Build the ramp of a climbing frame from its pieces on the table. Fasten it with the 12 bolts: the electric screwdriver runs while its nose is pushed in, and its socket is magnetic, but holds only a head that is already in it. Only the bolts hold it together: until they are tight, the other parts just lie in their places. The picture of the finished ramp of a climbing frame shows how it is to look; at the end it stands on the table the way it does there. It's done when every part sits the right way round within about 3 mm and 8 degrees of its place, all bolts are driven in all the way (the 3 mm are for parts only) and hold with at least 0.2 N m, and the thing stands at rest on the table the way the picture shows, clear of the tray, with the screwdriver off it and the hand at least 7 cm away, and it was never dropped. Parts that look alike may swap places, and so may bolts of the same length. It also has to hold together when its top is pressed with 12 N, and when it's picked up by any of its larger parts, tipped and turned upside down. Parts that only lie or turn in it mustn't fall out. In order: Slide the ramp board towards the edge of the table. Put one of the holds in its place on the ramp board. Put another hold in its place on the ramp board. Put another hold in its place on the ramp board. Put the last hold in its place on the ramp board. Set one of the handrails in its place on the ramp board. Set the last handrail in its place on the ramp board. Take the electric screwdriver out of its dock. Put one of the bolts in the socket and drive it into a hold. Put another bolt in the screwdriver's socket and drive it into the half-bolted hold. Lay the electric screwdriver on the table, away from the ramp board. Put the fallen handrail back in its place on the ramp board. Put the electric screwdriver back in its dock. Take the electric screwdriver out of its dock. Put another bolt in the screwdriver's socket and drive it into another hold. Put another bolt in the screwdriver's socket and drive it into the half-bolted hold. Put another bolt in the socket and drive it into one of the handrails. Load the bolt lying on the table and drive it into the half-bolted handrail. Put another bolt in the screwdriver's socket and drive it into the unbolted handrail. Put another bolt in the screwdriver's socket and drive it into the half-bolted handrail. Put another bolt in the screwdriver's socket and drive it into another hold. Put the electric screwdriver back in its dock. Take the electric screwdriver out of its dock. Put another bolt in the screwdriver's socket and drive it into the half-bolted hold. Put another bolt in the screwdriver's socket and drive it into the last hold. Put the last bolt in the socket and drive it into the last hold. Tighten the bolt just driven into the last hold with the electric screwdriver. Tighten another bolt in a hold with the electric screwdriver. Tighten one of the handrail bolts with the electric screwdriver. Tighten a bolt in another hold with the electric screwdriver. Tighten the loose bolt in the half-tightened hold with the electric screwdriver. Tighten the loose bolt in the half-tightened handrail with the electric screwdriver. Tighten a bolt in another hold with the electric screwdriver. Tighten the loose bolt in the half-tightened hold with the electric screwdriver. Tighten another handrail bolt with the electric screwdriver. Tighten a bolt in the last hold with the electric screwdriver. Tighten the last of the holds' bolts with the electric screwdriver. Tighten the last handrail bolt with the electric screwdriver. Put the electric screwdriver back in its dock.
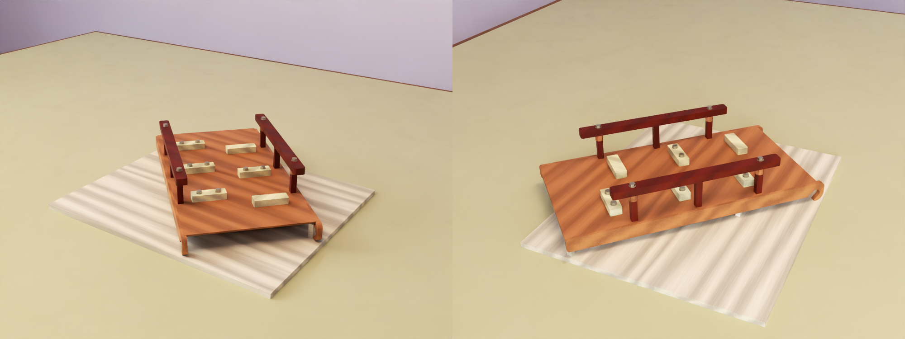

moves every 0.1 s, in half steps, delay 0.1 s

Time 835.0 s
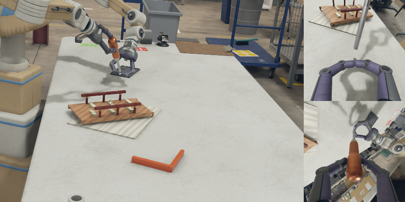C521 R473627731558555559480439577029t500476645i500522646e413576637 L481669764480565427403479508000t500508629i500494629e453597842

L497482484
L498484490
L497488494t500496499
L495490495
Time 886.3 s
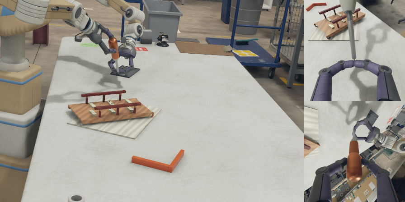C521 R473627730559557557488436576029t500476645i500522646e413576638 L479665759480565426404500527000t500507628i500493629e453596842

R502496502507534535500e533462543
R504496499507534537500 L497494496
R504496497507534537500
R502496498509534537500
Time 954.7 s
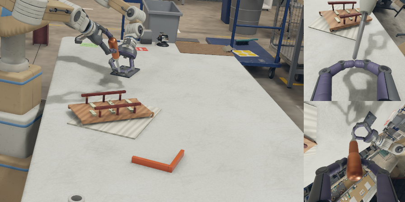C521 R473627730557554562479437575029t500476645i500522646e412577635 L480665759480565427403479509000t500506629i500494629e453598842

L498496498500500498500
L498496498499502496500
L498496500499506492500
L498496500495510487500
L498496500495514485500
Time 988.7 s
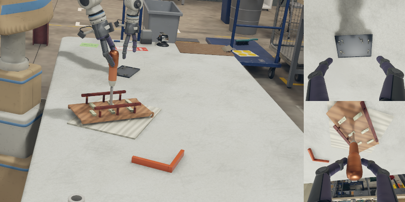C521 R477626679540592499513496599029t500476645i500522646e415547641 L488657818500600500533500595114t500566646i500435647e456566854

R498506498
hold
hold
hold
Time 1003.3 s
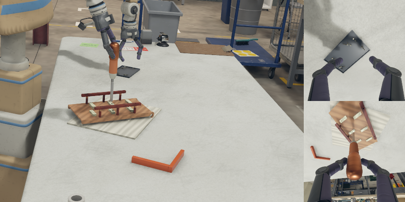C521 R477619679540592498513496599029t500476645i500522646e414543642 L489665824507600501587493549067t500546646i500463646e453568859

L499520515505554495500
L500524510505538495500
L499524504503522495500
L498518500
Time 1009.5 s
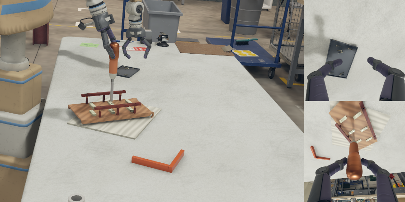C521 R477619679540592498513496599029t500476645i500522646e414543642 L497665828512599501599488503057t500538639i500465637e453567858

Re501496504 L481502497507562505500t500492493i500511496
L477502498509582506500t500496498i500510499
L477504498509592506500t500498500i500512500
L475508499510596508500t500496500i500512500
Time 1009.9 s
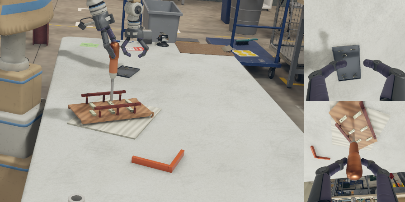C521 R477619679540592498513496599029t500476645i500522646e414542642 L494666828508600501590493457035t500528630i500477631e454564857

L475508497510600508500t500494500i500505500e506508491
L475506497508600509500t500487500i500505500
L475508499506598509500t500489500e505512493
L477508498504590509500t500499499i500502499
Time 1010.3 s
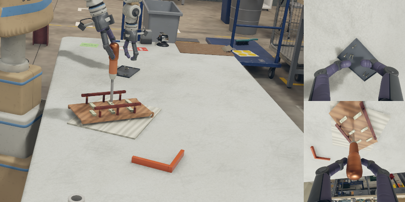C521 R477619679539592498513496599029t500476645i500522646e414543642 L489668828504600503541501409017t500519630i500486631e455565856

L480518500503576507500t500502498i500506497
L485524499501550506500t500498497i500510494
L492524500501526504500t500493496i500514492e504522491
Re503498504 L494516499t500493497i500510495
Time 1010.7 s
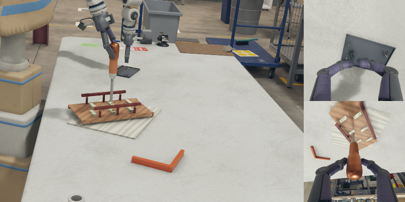C521 R477619679540592498513496599029t500476645i500522646e414542642 L486673828500600504496504400006t500516628i500493627e456566855

L496504501t500501503i500492505e498516498
L498498498500500498500t500500503
L496500501t500500503
hold
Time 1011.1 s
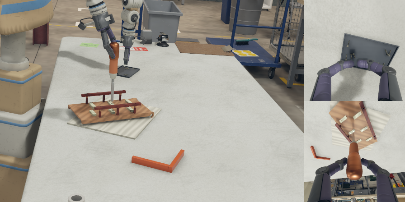C521 R477619679540592498513496599029t500476645i500522646e414542642 L485675828500600504493504400007t500514629i500490630e455570855

hold
hold
hold
hold
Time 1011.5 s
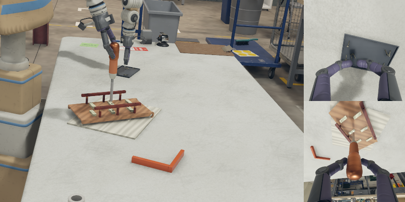C521 R477619679540592498513496599029t500476645i500522646e414542642 L485674828500600504493504400009t500513630i500488630e455570855

hold
hold
hold
hold
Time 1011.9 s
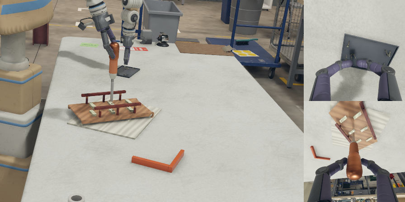C521 R477619679540592498513496599029t500476645i500522646e414542642 L485674828500600504493504400009t500513630i500488630e455570855

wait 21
L498494498
L497490494t500501500i500499500
L491472487500506500500t500512500i500487500
L487446476498514500500t500521503i500475507
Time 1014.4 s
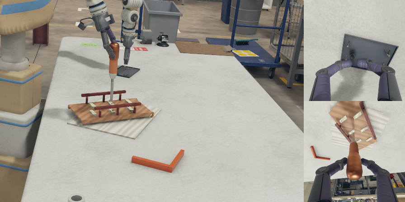C521 R477619679540592498513496599029t500476645i500522646e414542642 L486674828500600504493504400009t500513630i500488630e455569855

L486430468496524501500t500523511i500470515
L485426466496536501500t500531515i500464514
L489440472496534501500t500529511i500469508
L493464483496522503500t500521505
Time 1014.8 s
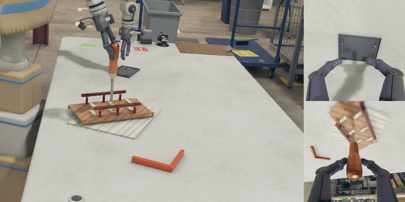C521 R477619679540592498513496599029t500476645i500522646e414542642 L483662822501600502477502403069t500541641i500455644e454563857

L495484493t500512501
Lt500507500
L498496498500500500500
Li500499500
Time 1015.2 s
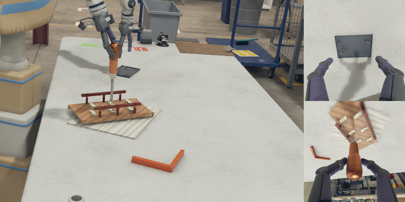C521 R477619679540592498513496599029t500476645i500522646e414542642 L482658820500600500468500405110t500563646i500436647e454561857

hold
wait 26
Lt500497500i500503500
L498498500t500487500i500512500
L499500504502498500500i500512500
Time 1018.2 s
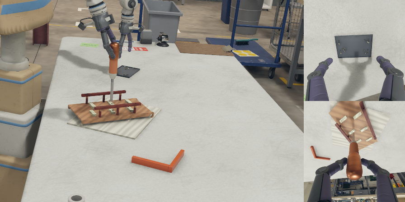C521 R477619679540592498513496599029t500476645i500522646e414542642 L482658820500600500468500405113t500566646i500435647e454561857

L501514514504488499500t500491500i500512500
L503532528506478499500t500496500i500512500
L504550540508472499500t500497500i500512496
L504558544509468496500t500495500i500512492
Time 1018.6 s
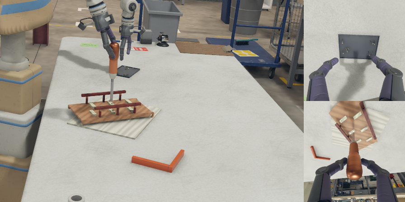C521 R477619679540592498513496599029t500476645i500522646e414542642 L483663824500600503478503403083t500552646i500453646e454563857

L504552534509476496500t500492499i500514485
L502542520506486497500t500491496i500511488
L500526508502494498500t500491493i500510492
L498510502t500492490i500510497
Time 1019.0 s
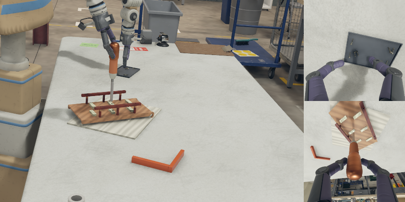C521 R477619679540592498513496599029t500476645i500522646e414542642 L485673830500600508492508401059t500544645i500468633e455569855

Lt500488487i500512499
L498498498t500490491i500512500
Lt500492495i500511500
Lt500495499i500505500
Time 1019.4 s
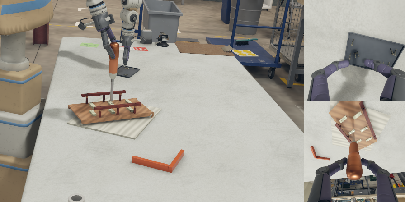C521 R477619679540592498513496599029t500476645i500522646e414542642 L485674830501600508493508401033t500530631i500481631e455570855

Lt500496500i500504500
Lt500496500
Lt500487500
Lt500496499i500504498
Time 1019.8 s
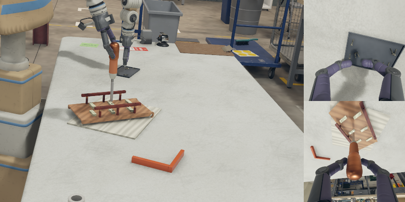C521 R477619679540592498513496599029t500476645i500522646e414542642 L485674830501600508493508401020t500524630i500487631e455570855

Lt500495497i500509495
Lt500494496i500513493
Lt500492496i500511494
Lt500494498i500505497
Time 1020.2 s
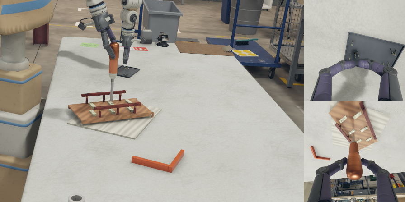C521 R477619679540592498513496599029t500476645i500522646e414542642 L485674830501600508493508401001t500514627i500497626e455570855

Lt500500503i500489506
hold
Lt500501503
hold
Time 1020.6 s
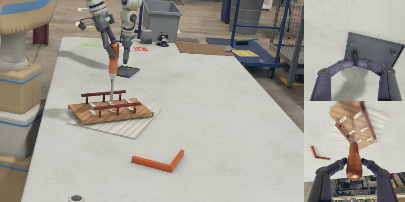C521 R477619679540592498513496599029t500476645i500522646e414542642 L485674830501600508493508401006t500513629i500490630e455570855

hold
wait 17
L496504499
L496512499
L498522498
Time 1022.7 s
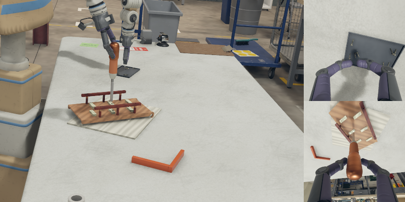C521 R477619679540592498513496599029t500476645i500522646e414542642 L485675830501600508493508401009t500513630i500488631e455570855

L498528498
L498526500500502500500
L498518500
L498510498
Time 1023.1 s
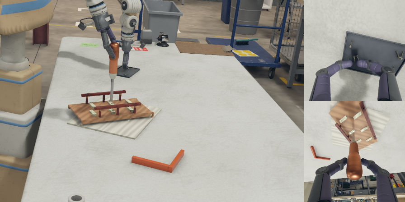C521 R477619679540592498513496599029t500476645i500522646e414542642 L485681830500600508492508401009t500513630i500488631e455574853

L496508499t500500502i500501500
Lt500501503
L496506501t500503503
Lt500501502i500504498
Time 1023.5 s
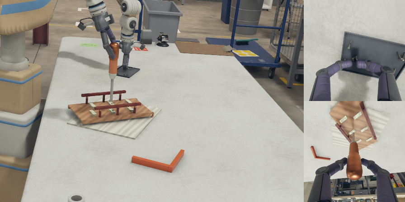C521 R477619678540592498513496599029t500476645i500522646e414542642 L485682830501600508492508401004t500509627i500488631e456574853

L498506502t500499501i500508496
Lt500496500i500511493
Lt500496500i500511494
L496504503t500497501i500508496
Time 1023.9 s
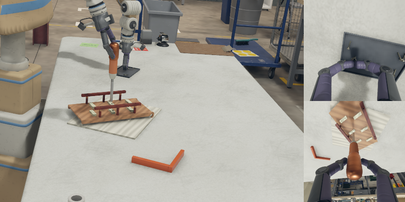C521 R477619678540592498513496599029t500476645i500522646e414542642 L485682830501600508492508401000t500507625i500493628e456575852

Lt500500503i500504498
Lt500502504i500501500
L496506503t500501504
hold
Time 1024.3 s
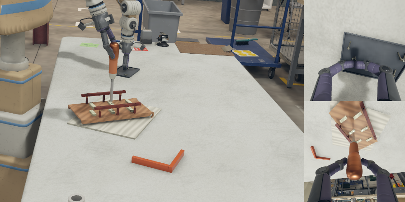C521 R477619678540592498513496599029t500476645i500522646e414542642 L485682830501600508492508401000t500506625i500493628e456575852

Li500503499
L497502505t500501503
L498498500500500500500t500502504i500502500
Lt500501503i500503499
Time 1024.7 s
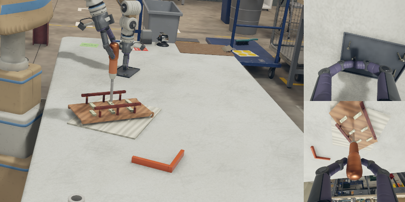C521 R477619678540592498513496599029t500476645i500522646e414542642 L485682830501600508492508401000t500506625i500493629e456575853

Li500504498
Lt500500502i500505498
Lt500499502i500506497
Li500505497
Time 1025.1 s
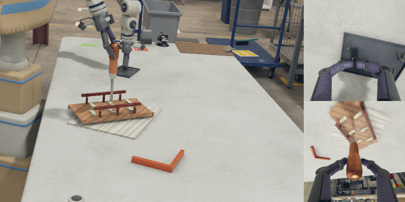C521 R477619679540592498513496599029t500476645i500522646e414542642 L485682830501600507492507401000t500506626i500493629e456575853

Lt500501502i500503498
hold
hold
L496496503
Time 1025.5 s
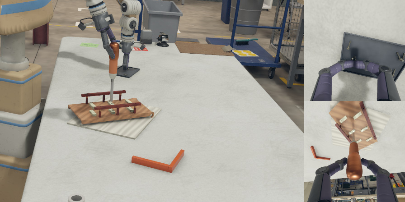C521 R477619679540592498513496599029t500476645i500522646e414542642 L485682830501600507492508401000t500506626i500493629e456575853

R498496498 L497492505502498500500
L497490505t500500502i500504498
L496486501t500499501i500505497
L496476499500494500500i500506497
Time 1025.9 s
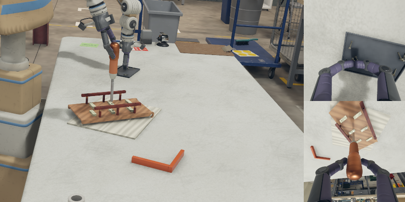C521 R477619679539592498513496599029t500476645i500522646e414542642 L485681830501600508493508401000t500506627i500493630e455574853

R496494499 L497464494498486500500t500498500i500507496
L497462484492462500500t500497500i500508495
L497468472489438498500t500496499i500509494
L497478464489418498500i500510494
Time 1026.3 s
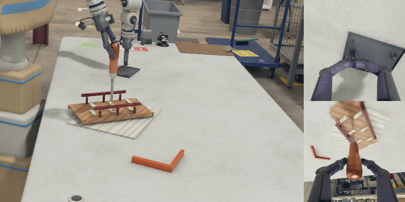C521 R477619679540592498513496599029t500476645i500522646e414542642 L485677830501600507500507400000t500506627i500494631e454571855

L496486458494408499500t500496498i500511493
L495492454496400501500t500495498i500512492
L495494454500400500500t500494498
L495494454500400500500i500513491
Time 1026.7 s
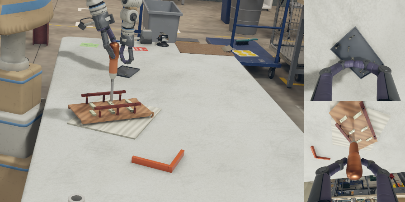C521 R477619678540592498513496599029t500476645i500522646e414542642 L485673821500600500563500422000t500505628i500494631e455573855

L495494452500402500500t500496499i500509494
L495494454500400500500t500499500i500506496e514512469
R496492499 L494494456500400500500
R496482499 L496492456500402500500t500498500i500507496
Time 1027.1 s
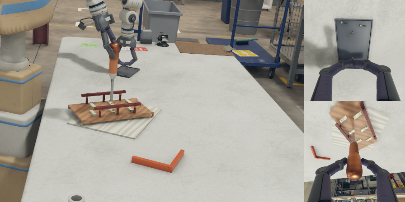C521 R477619678540592498513496599029t500476645i500522646e414542642 L484673812500600500598500482000t500505628i500493631e457576850

R496470501 L494492456500402500500t500498499i500508495
R495460507504498499500 L493494454500400500500t500497499
R495458517508496499500 L495494454500400500500i500509494e516502458
R493466528513494495500 L495494454500400500500t500496498i500510493e518492456
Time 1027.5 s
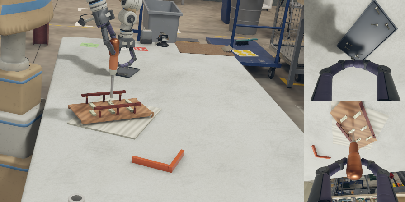C521 R477616679540592499513496599029t500476645i500522646e413539642 L484672804500600500590500543000t500505628i500493632e459580844

R491478538519492494500 L495492454500400500500i500511493e516492456
R489490549525488491500 L493492454500400502500t500495497i500512492e516494454
R488500557529488490500 L495494454501398506500e515496452
R487504559528488489500 L497494454499394515500t500494497i500513491e513496451
